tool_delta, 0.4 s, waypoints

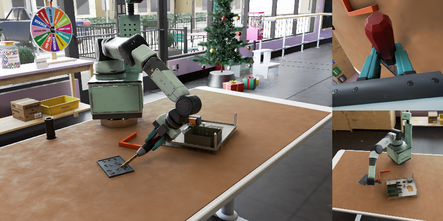R -66 499 1179, -61 75 26, 64 66 -39, 31. Camera 572, -1 30 95, 100 2 0

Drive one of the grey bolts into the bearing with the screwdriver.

R484499509500500500469
